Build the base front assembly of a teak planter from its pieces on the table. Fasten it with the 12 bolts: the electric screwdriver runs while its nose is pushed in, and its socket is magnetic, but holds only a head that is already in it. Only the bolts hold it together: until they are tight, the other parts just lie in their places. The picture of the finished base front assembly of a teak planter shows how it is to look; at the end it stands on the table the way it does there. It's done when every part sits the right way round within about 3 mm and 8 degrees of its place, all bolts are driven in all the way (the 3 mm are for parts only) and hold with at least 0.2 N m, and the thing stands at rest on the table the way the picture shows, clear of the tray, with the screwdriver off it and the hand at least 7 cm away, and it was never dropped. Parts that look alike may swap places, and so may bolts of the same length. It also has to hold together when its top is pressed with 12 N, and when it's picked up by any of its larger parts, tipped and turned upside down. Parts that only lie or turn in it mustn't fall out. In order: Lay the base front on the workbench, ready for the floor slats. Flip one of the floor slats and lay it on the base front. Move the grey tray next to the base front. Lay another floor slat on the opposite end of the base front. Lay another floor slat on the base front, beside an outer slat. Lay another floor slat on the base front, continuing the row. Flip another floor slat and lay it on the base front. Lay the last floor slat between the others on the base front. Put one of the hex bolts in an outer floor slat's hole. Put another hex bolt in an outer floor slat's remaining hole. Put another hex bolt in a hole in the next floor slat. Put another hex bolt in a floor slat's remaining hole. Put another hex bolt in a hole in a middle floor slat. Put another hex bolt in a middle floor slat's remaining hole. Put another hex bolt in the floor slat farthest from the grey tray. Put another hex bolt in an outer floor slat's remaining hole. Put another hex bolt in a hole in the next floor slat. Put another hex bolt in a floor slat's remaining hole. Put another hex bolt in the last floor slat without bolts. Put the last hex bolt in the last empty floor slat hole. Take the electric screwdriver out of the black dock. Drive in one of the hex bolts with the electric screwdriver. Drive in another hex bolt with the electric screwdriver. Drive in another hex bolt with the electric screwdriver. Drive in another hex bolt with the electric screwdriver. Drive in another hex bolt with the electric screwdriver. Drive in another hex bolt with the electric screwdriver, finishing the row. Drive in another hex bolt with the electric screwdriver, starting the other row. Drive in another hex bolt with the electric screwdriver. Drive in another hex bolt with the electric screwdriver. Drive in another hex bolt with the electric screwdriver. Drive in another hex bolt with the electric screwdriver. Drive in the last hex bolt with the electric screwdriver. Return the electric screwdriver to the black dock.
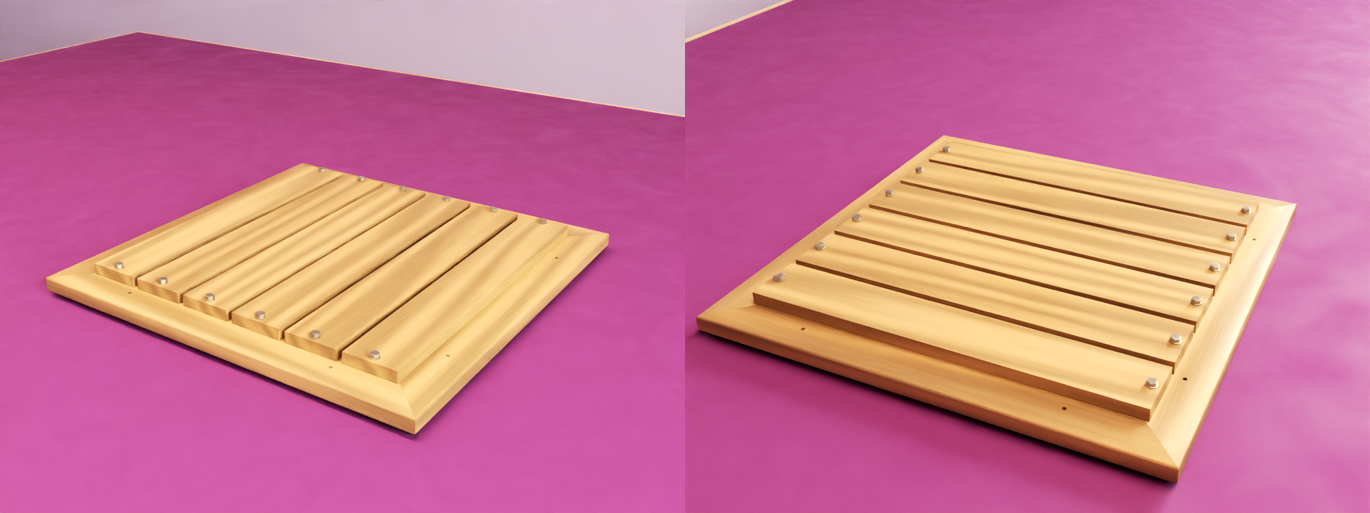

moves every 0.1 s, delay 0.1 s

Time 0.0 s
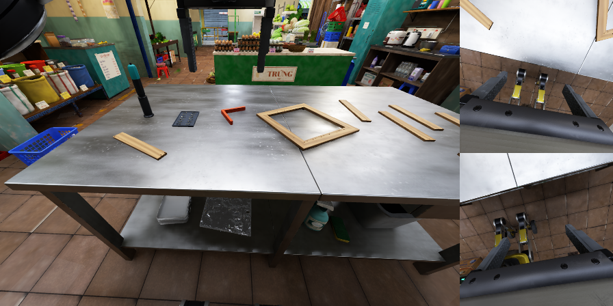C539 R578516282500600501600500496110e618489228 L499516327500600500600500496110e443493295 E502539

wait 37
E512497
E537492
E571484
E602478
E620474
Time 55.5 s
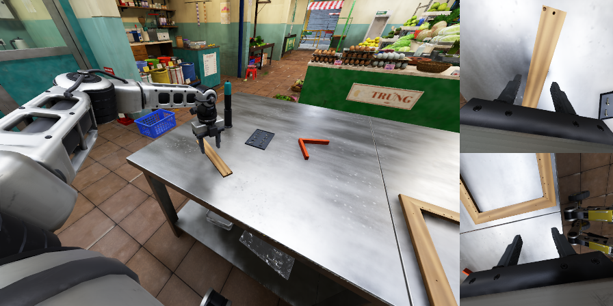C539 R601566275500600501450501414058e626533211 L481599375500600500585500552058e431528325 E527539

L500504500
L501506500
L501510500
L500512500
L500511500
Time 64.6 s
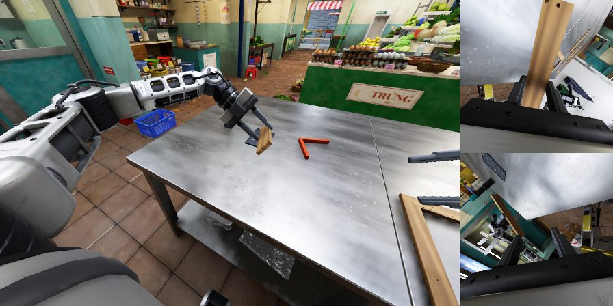C539 R579550294423549540515575436058e625544203 L530560344576553462560421509038e429535325 E527539

R492493508516494506500 L523483485500505482500
R492492507517495506500 L523482484500504482500e506511501
R492492507517495506500 L524482484501503482500
R492493507517496506500 L524482484502503482500
R493493508517497506500 L523483484501503482500
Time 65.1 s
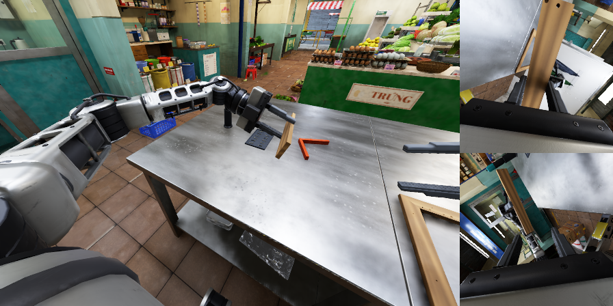C539 R575547298414527544511592463058e624551204 L543551336586527457532405504038e432542325 E527539

R493492507517497506500 L522482485501502482500
R493492507517498505500 L521483485502501483500
R492493508517499505500 L520485487502501484500
R488493509515499505500 L515488491501501488500e513521498
R483495510512499504500 L509493495500500493500
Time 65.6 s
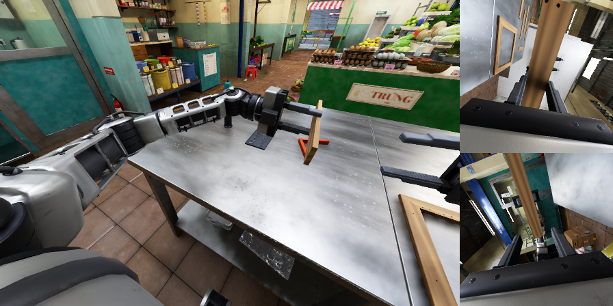C539 R571542302411505546502600494058e621559208 L553542329589503455503400500038e439552325 E527539

R477497513507500502500e495509515 L503497497500500496500
R471498515
R469499515501500500500 L500500500e501503499
R471500514
R478499511
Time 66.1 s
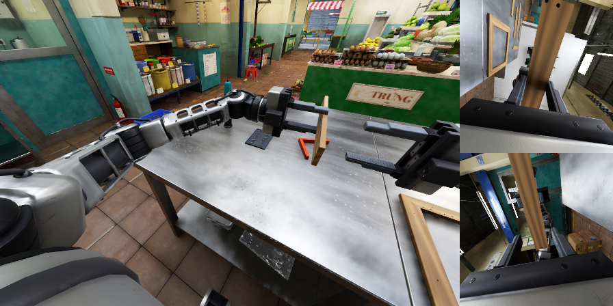C539 R556541310411500545500600501058e618563217 L554541328589500455500400500038e440555324 E527539

R486499507
R494500503
R498500501
hold
hold
hold
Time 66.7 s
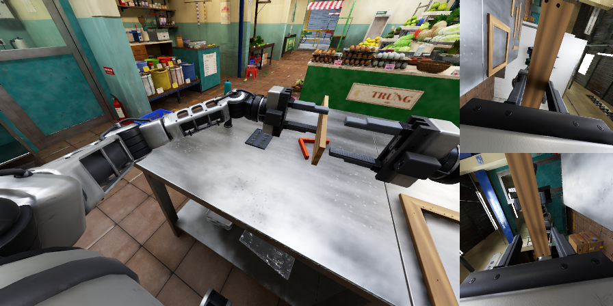C539 R552541312411500546500600500058e618564220 L554541328589500455500400500038e440555324 E527539

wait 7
R499501500
R497501501
R494501503
R492500504
R490500504
R489500504
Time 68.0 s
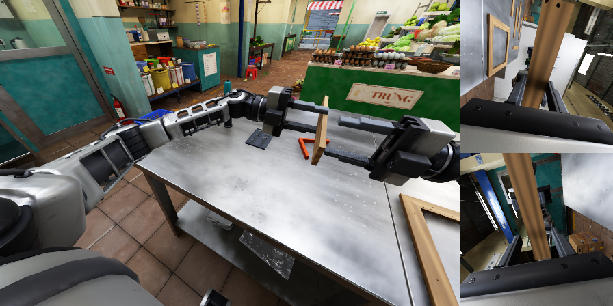C539 R549541313411500545500600500058e617564222 L554541328589500455500400500038e440555324 E527539

R491501504
R494501503
R496500502499500500500
R498500501
hold
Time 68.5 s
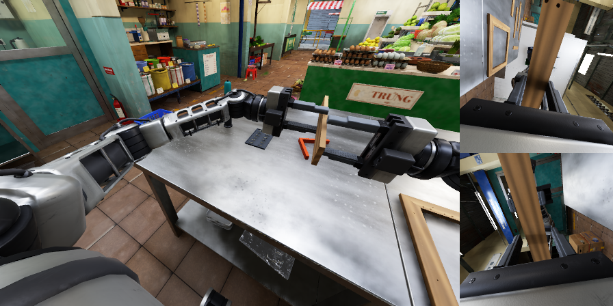C539 R546542315411500545500600500058e616564224 L554541328589500455500400500038e440555324 E527539

R500501500500500500460
R500500500500500500460
R500500500500500500461
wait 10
L500500500499500500522
hold
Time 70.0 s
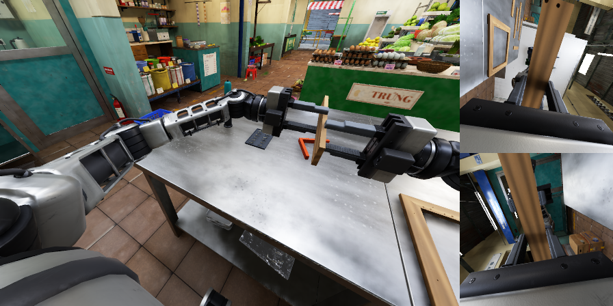C539 R546542315411500545500600500038e616564224 L554541328589500455500400500038e440555324 E527539

L500500500500500500500
hold
hold
L499500500
L497500502e499504498
L491500505
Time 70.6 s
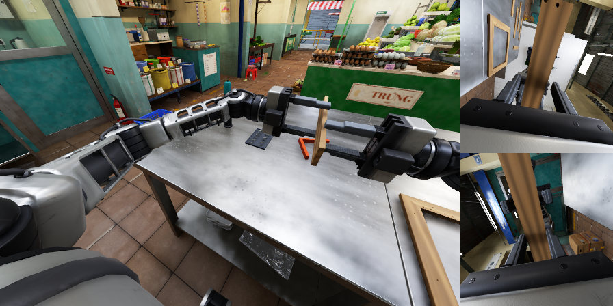C539 R546542315411500545500600500038e616564224 L554541328589500455500400500060e440555324 E527539

L485500507e491506496
L480500510
L477500512
L477500512
L479500511
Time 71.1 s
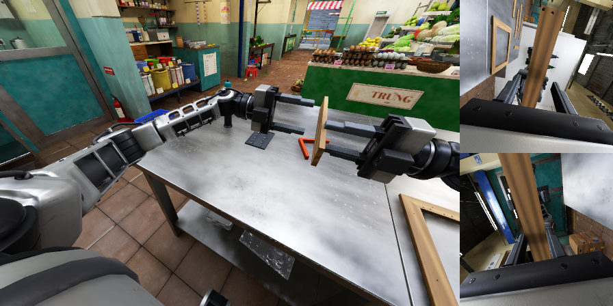C539 R546542315411500545500600500038e616564224 L544542333589500455500400500060e434557322 E527539

L485500508e492503497
L491500505
L496500502
hold
hold
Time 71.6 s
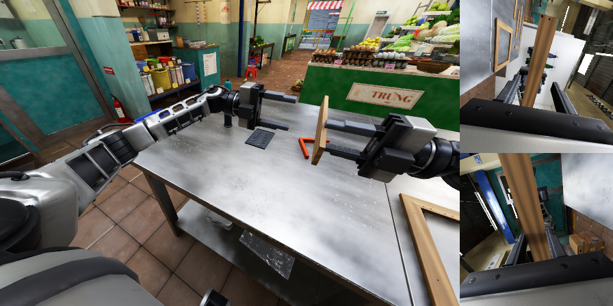C539 R546541315411500545500600500038e616564224 L539541336589500455500400500060e431557321 E527539

L500500500
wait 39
E488500
E464500
E430499
E397498
E371497
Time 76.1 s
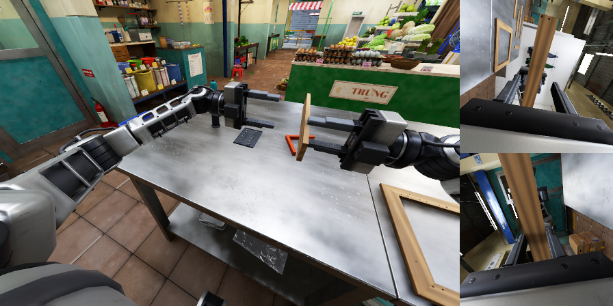C539 R530542321404500529500600500038e615564244 L519541341596500471500400500060e416557308 E517539

E356497
E354497
E364497
E387497
E419498
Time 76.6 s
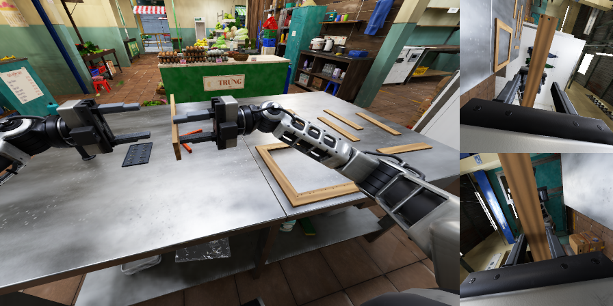C538 R459542316410500457500600500038e573565316 L438542323590500543500400500060e384557229 E475538

hold
hold
hold
hold
hold
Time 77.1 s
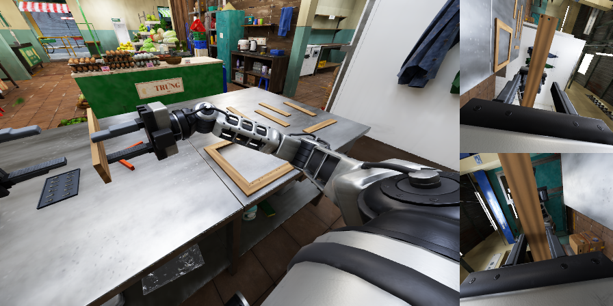C538 R441542305421500439500600500038e553565329 L419542307579500561500400500060e386557204 E462538

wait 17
L499500499
R502501502499500499500 L498501498499500501500
R504502505498500496500 L496502495498500502500
R508503509496501491500 L493504489496500505500
R512504512494501487500e514483505 L491507484493500509500
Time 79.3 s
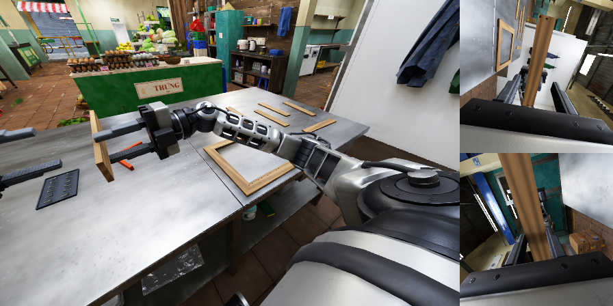C538 R443543307421503439507600496038e555563330 L417543305579505561504400503060e385556202 E462538

R516505515493501485500 L492509482491500512500
R517507517492501484500 L493511482490500514500
R517507517491502483500 L493512481489500514500
R517506517492503483500 L492511481489500514500
R517506518492503483500 L492511480489500514500
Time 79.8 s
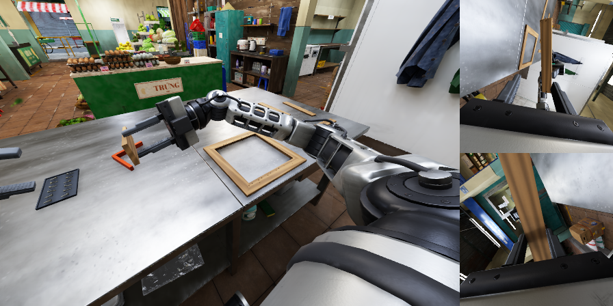C538 R451546314422516440533593483038e561556331 L413548296575531558525405519060e383549195 E462538

R517507518492504483500 L492511480489500514500
R517507517492504483500 L491510480489500514500
R517507517493505484500 L492509480489500514500
R517506518493505484500 L491509480489500515500
R517506518492505484500 L491510480488500515500
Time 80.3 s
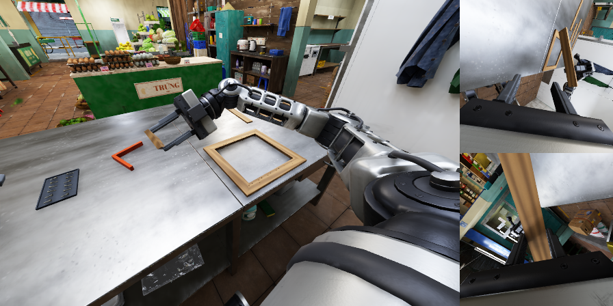C538 R460549324424532443557575467038e567549332 L409553285563560549547420537060e382541190 E462538

R517506518492506484500 L491510480488501514500
R517507518493507484500 L491510479489501514500
R518506517493507484500e507487499 L491509479489500514500
R518506517493508484500 L491508479489500514500
R517506518494508484500 L491509479489500514500
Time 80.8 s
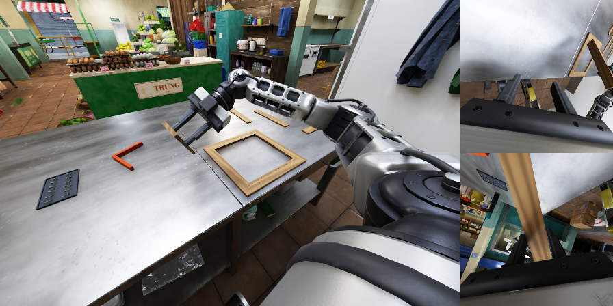C538 R470554334430547447571547448038e571542331 L403559273541585532567448553060e382535187 E462538

R517507518494508484500 L490510479489500514500
R517506518494509484500 L490509479489500514500
R517505517494510485500 L490508479489500514500
R517506517494510485500 L490507478489500515500
R518506518494510485500 L490507479489500514500
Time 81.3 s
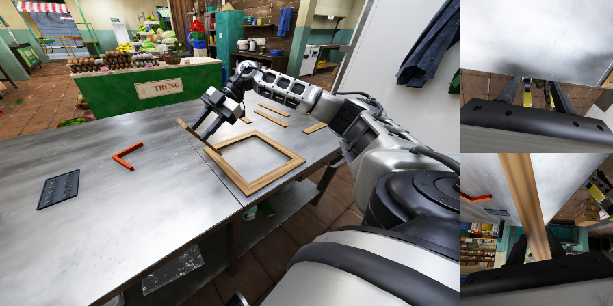C538 R478557343436559451571522433038e572539331 L398564263520597516576475560060e382533186 E462538

R518506518495511485500 L491506481489500513500
R518506518496511485500 L493505484491500511500
R518506518496512486500 L495504489494500507500
R518506517496512486500 L497502494497500503500
R518505518496512486500 L499501498
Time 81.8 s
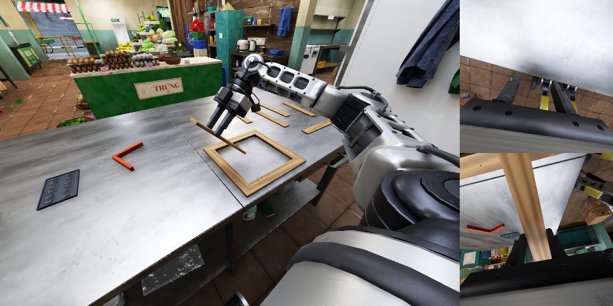C538 R489560354445573459556495417038e573536331 L394566254501600500579499562060e382532186 E462538

R518505518496513486500
R517506518496513487500
R518506518497513487500
R518505518498514487500
R518505518498514487500
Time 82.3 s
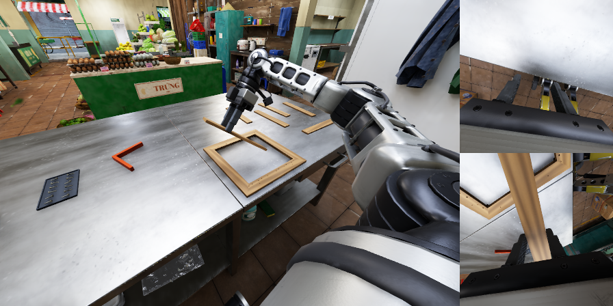C538 R499563363455582466530478407038e572534331 L394567254501600500579499562060e382532186 E462538

R518505518498514488500
R518505518498515488500
R519506518499515488500
R518505518499515488500
R518505518500515489500
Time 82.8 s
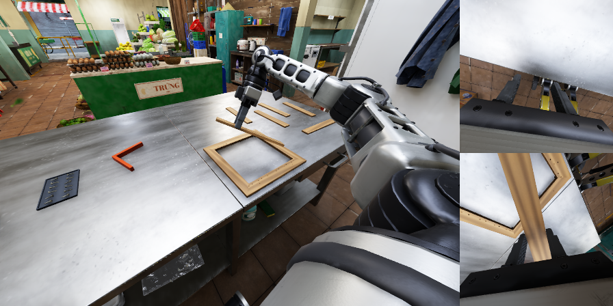C538 R508566372465590473502472404038e571533332 L394567254501600500579499562060e382532186 E462538

R518505518500516489500
R518505518500516489500
R518505519501516490500
R518505519501516490500e497494501
R518505518502516490500 Le500499500
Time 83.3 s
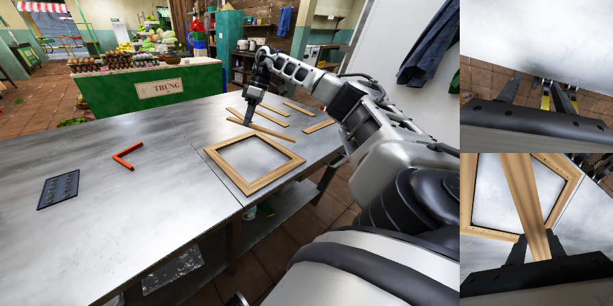C538 R517569382476595482468475408038e569531333 L394567254501600500579499562060e382532186 E462538

R518506518502516490500 L500500500500500501500
R518506519502517491500
R518503519503517492500
R519504518504517491500
R518505518504517492500
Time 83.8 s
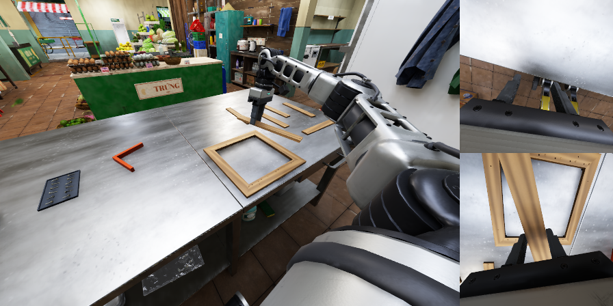C538 R528572393490599492436488424038e566530334 L394567254500600500579500562060e382532186 E462538

R518505518504517492500
R517504517504515493500
R514503514503513494500
R509502509502509496500
R505501505502504498500
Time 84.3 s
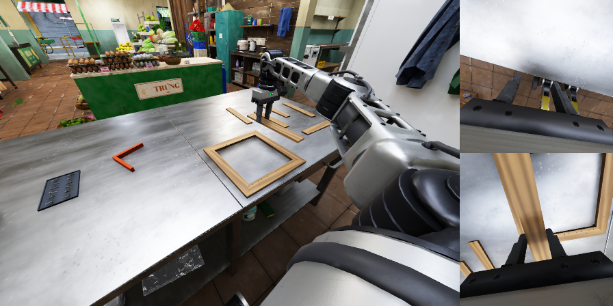C538 R536574400499600499419499442038e563530334 L394567254500600500579500562060e382532186 E462538

hold
R501500500500500500500
hold
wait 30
R500501500
R500504501
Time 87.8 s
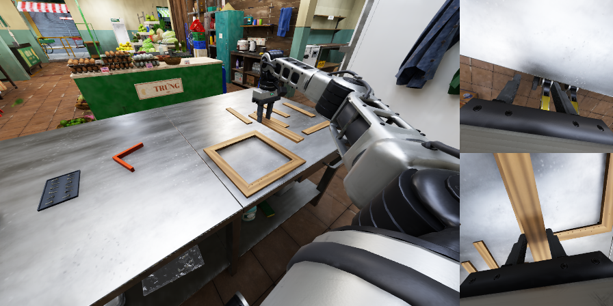C538 R536575401500600500418500443038e563530335 L394567254500600500579500562060e382532186 E462538

R501511502
R503521504
R504529505
R504535505
R504536505
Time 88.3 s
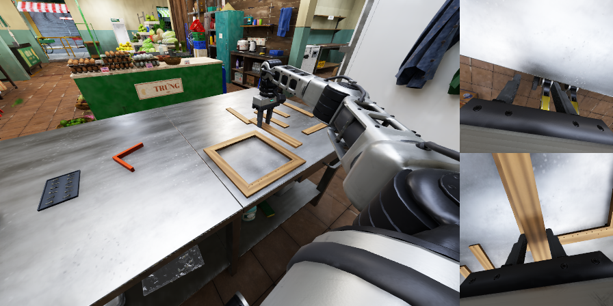C538 R538585403500600500417500443038e562534335 L394567254500600500579500562060e382532186 E462538

R504534505
R503527504500501500500
R502517503
R500508501
hold
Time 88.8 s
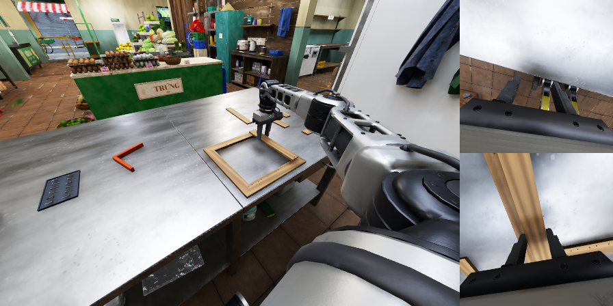C538 R539599405500600500417500444038e558539335 L394567254500600500579500562060e382532186 E462538

R500500500
hold
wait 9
R501500500
R501501500
R501502500
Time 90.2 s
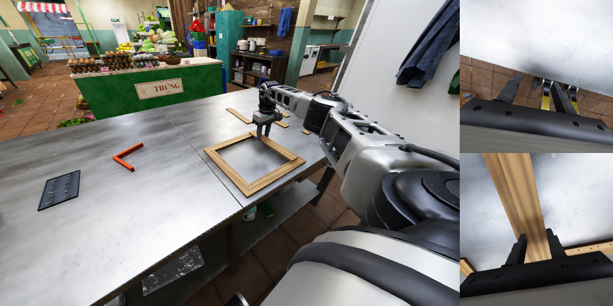C538 R539599405500600500417500444038e558539335 L394567254500600500579500562060e382532186 E462538

R500503501
R500503501
R500503500
hold
hold
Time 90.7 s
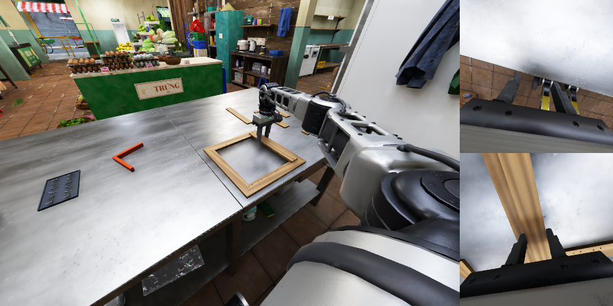C538 R539601405500600500417500444038e557540336 L394567254500600500579500562060e382532186 E462538

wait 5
R500500500
R500501500
hold
R500502500
hold
hold
hold
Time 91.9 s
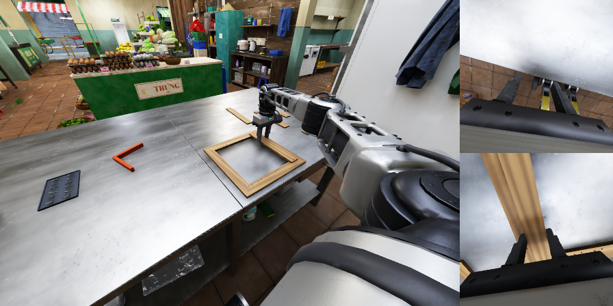C538 R540602405500600500417500444038e557540336 L394567254500600500579500562060e382532186 E462538

hold
hold
R500500500500500500516
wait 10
R500499500
R500497500
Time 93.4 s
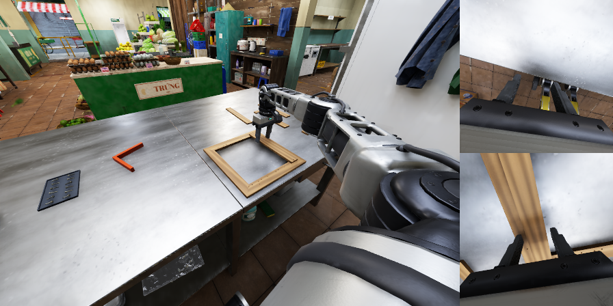C538 R539602405500600500417500444054e557540336 L394567254500600500579500562060e382532186 E462538

R500492500
R500483499
R499474498
R497465496
R494460494
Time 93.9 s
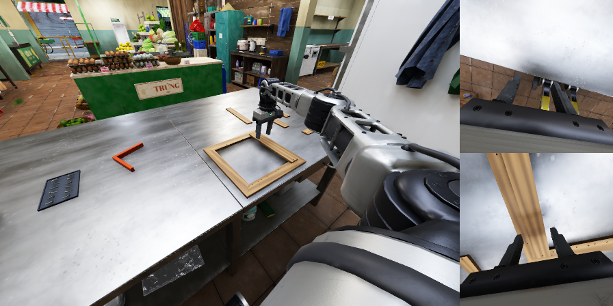C538 R539593405500600500417500444054e560536335 L394567254500600500579500562060e382532186 E462538

R492459492
R492462492
R495474494500499500500
R497486497
R499495499 L500500500
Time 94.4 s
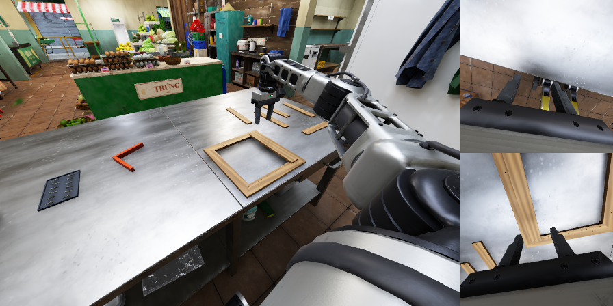C538 R536575401500600501417501444054e563530335 L394567254500600500579500562060e382532186 E462538

hold
hold
hold
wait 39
R499500498
R497499495
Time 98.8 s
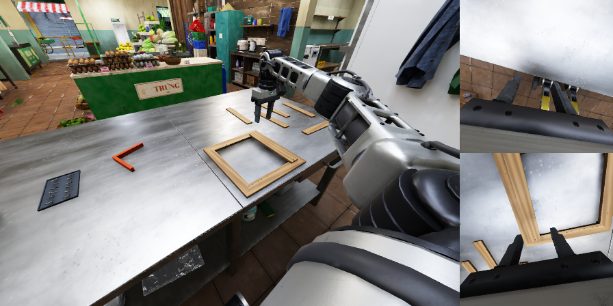C538 R535574401500600500417500443054e563530335 L394567254500600500579500562060e382532186 E462538

R493498487
R487497476
R482497466
R479496460
R477496458
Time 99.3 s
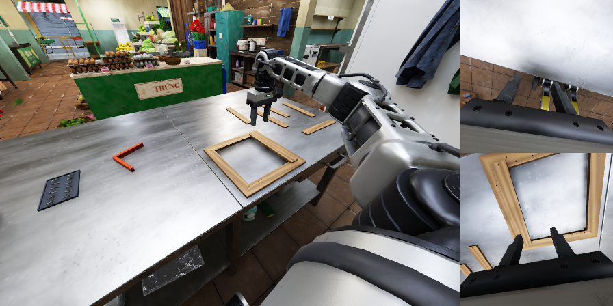C538 R528572387500600501417501443054e572531331 L394567254500600500579500562060e382532186 E462538

R476496457
R475496456
R476495456
R476495456
R476495457
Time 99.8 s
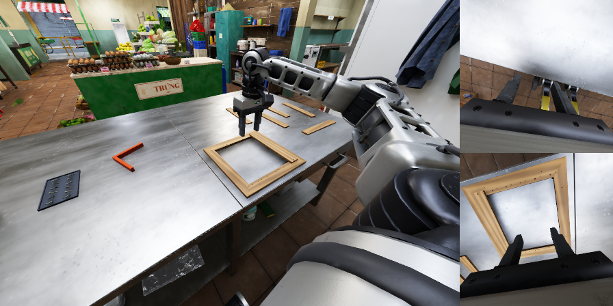C538 R515570364500600501417501444054e577532329 L394567254500600500579500562060e382532186 E462538

R476495457
R476496457
R478496460
R480496463
R484497471
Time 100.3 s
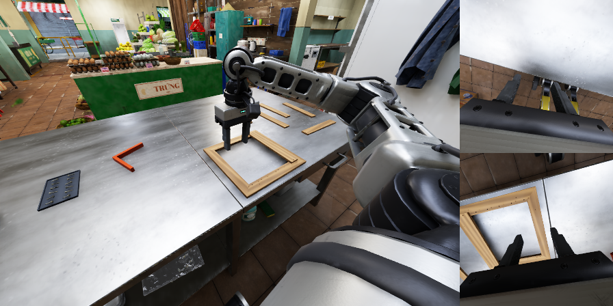C538 R505568344500600501417500444054e574531331 L394567254500600500579500562060e382532186 E462538

R490498481
R495499491
hold
hold
hold
hold
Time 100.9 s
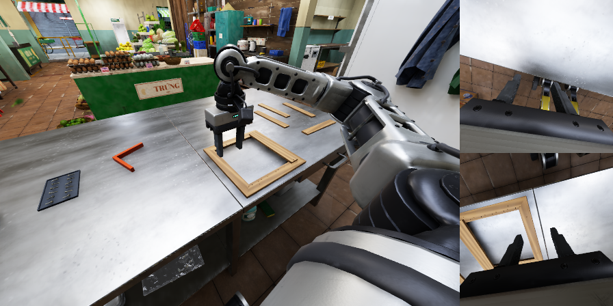C538 R501567337500600500417500444054e570531332 L394567254500600500579500562060e382532186 E462538

hold
L500500501 B500500496
R504500500500501500500 L501500504500501500500 B500500488
R511500501500503500500 L503500510500503500500 B500500477
R517500501500504500500 L506500515500504500500 B500500466
R519500500500505500500 L507500518500505500500 B500500455
R520500500500505500500 L507500519500505500500 B500500446
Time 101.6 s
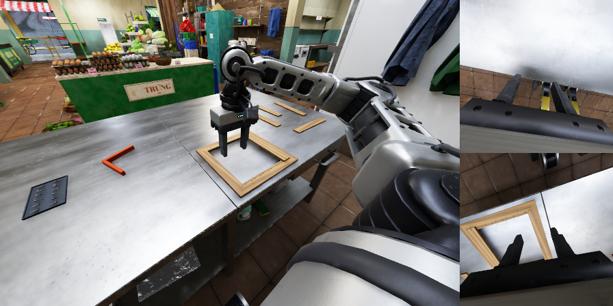C538 R506567337500600501415500447054e578531328 L396567259500600500581500558060e381532194 E462538

R519500500500505500500 L507500518500505500500 B500500438
R517500499500504500500 L507500515500504500500 B500500432
R514500499500503500500 L506500513500503500500 B500500426
R512500499500503500500 L505500511500503500500 B500500422
R510500500 L504500509 B500500420
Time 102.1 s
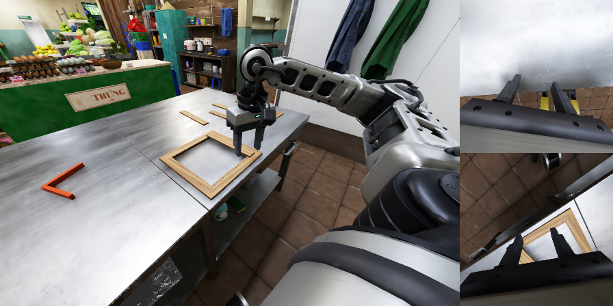C538 R515567337500600501411500454054e587531323 L399568267500600500586500552060e381532205 E462538

R507500500500501500500 L503500506500501500500 B500500420
B500500421
B500500424
R497500500 L499500497 B500500428
R494500500500499499500 L497500494501499500500 B500500434
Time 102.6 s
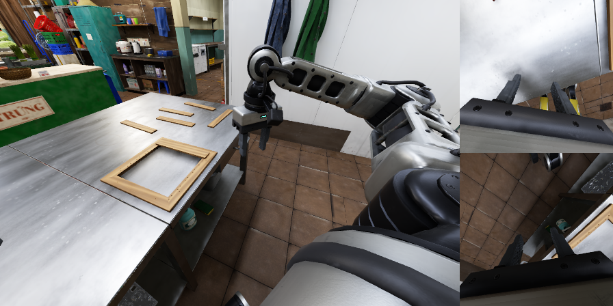C538 R517567337499600501411500455054e586531324 L400568269501600499586500550060e382532203 E462538

R491500500500498499500 L496500492501498500500 B500500441
R488500501500497500500e490496506 L495500490500497500500 B500500449
R486500501500497500500 L494500487500496500500 B500500459
R484500501500496500500 L494500484500496500500 B500500469
R481500500500495500500 L493500482500496500500 B500500480
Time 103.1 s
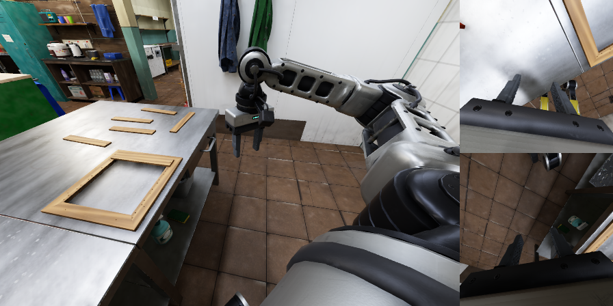C538 R512568337500600501412500452054e581531327 L398568265500600500584500554060e381533197 E462538

R480500500500495500500 L493500482500495500500
R480500499500495500500 L493500482500495500500
R483500499500496500500 L494500484500496500500
R490500500 L497500490
R496500500 L499500496
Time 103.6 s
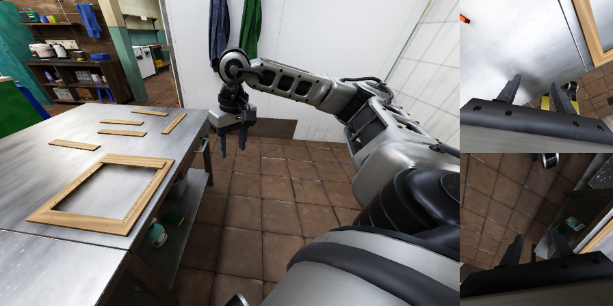C538 R501568337500600500417500444054e571532332 L395568255500600500579500561060e382533186 E462538

hold
hold
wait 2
L500500500500499500500
L500500500500500500500
hold
